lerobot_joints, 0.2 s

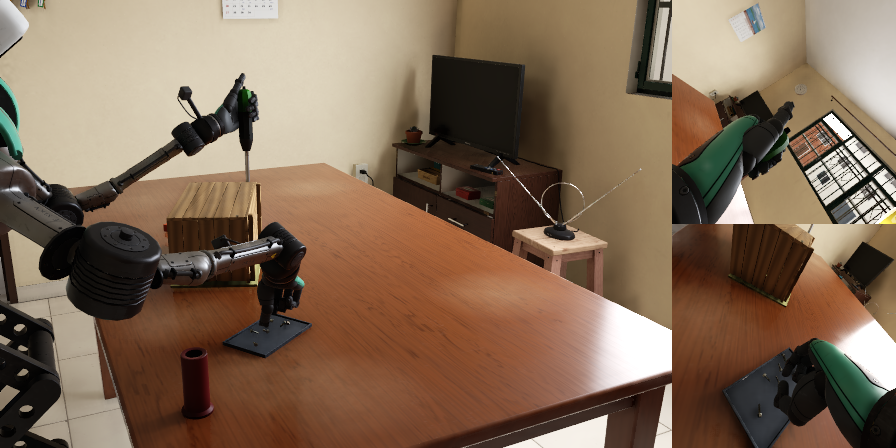R joints 63 49 -71 87 97 -53 -34, 513 -137 26, -15 9 -98, 47 88 0, 0, tips 17 36 106, 19 58 108, 6 43 74, -10 40 66, -21 39 59. L joints 33 20 2 93 -40 -21 144, 696 378 368, 92 -31 25, -28 -95 -15, 0, tips 68 -94 78, 21 -38 83, 6 -29 73, -11 -30 72, -29 -44 76. Torso joints 233. Base. Camera 156 -1243 582, 39 87 -30, 91 -41 0
{"right_j1.pos": 63.4, "right_j2.pos": 48.8, "right_j3.pos": -71.3, "right_j4.pos": 87.1, "right_j5.pos": 97.5, "right_j6.pos": -52.9, "right_j7.pos": -34.3, "right_grip.pos": 0, "right_thumb_x.pos": 17.5, "right_thumb_y.pos": 35.9, "right_thumb_z.pos": 106.4, "right_index_x.pos": 18.7, "right_index_y.pos": 58.1, "right_index_z.pos": 107.9, "right_middle_x.pos": 6.4, "right_middle_y.pos": 43.4, "right_middle_z.pos": 74.1, "right_ring_x.pos": -9.7, "right_ring_y.pos": 39.7, "right_ring_z.pos": 65.6, "right_little_x.pos": -21.2, "right_little_y.pos": 38.7, "right_little_z.pos": 59.5, "left_j1.pos": 33.0, "left_j2.pos": 20.5, "left_j3.pos": 2.2, "left_j4.pos": 93.1, "left_j5.pos": -39.7, "left_j6.pos": -20.7, "left_j7.pos": 144.0, "left_grip.pos": 0, "left_thumb_x.pos": 68.0, "left_thumb_y.pos": -94.3, "left_thumb_z.pos": 78.4, "left_index_x.pos": 21.2, "left_index_y.pos": -38.3, "left_index_z.pos": 83.4, "left_middle_x.pos": 5.5, "left_middle_y.pos": -29.3, "left_middle_z.pos": 72.5, "left_ring_x.pos": -10.6, "left_ring_y.pos": -30.3, "left_ring_z.pos": 72.1, "left_little_x.pos": -28.6, "left_little_y.pos": -43.7, "left_little_z.pos": 75.8, "t1.pos": 232.9, "forward.pos": 0.0, "left.pos": 0.0, "turn_left.pos": 0.0}

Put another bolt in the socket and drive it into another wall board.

{"right_j1.pos": 63.4, "right_j2.pos": 48.7, "right_j3.pos": -71.5, "right_j4.pos": 87.3, "right_j5.pos": 97.2, "right_j6.pos": -52.9, "right_j7.pos": -34.3, "right_grip.pos": 0, "right_thumb_x.pos": 17.5, "right_thumb_y.pos": 36.0, "right_thumb_z.pos": 106.4, "right_index_x.pos": 19.2, "right_index_y.pos": 58.0, "right_index_z.pos": 107.8, "right_middle_x.pos": 6.4, "right_middle_y.pos": 43.6, "right_middle_z.pos": 73.8, "right_ring_x.pos": -9.8, "right_ring_y.pos": 39.6, "right_ring_z.pos": 65.6, "right_little_x.pos": -21.0, "right_little_y.pos": 38.7, "right_little_z.pos": 59.5, "left_j1.pos": 33.4, "left_j2.pos": 18.4, "left_j3.pos": 2.9, "left_j4.pos": 93.1, "left_j5.pos": -42.6, "left_j6.pos": -21.7, "left_j7.pos": 143.9, "left_grip.pos": 0, "left_thumb_x.pos": 64.0, "left_thumb_y.pos": -95.6, "left_thumb_z.pos": 79.8, "left_index_x.pos": 21.3, "left_index_y.pos": -37.9, "left_index_z.pos": 81.2, "left_middle_x.pos": 5.5, "left_middle_y.pos": -31.0, "left_middle_z.pos": 67.6, "left_ring_x.pos": -10.6, "left_ring_y.pos": -30.7, "left_ring_z.pos": 68.5, "left_little_x.pos": -28.7, "left_little_y.pos": -43.3, "left_little_z.pos": 74.7, "t1.pos": 232.5, "forward.pos": 0.0, "left.pos": 0.1, "turn_left.pos": 0.0}
